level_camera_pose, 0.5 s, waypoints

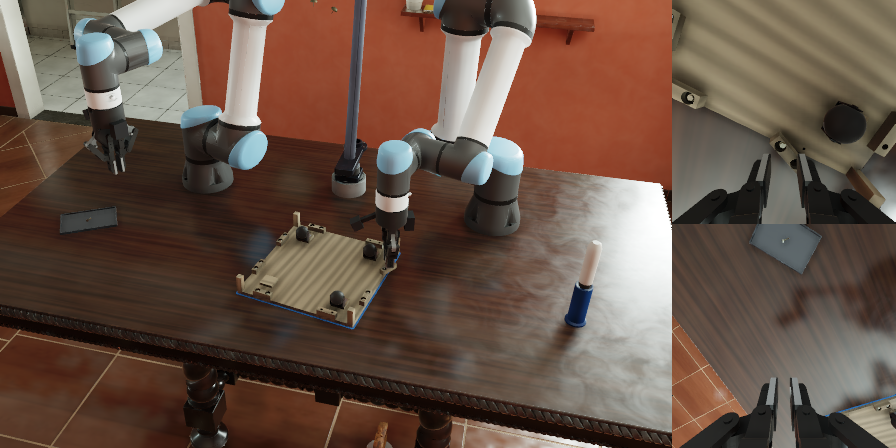R -508 799 1431, 0 100 0, 70 0 71, 11. L 134 1015 1363, 0 100 1, -7 -1 100, 25. Camera 1075, 0 56 83, 100 -1 0
R373700608500600500570500571011 L534754591500600501493499600025

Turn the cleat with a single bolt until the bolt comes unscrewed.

L534754591501600500569499572025
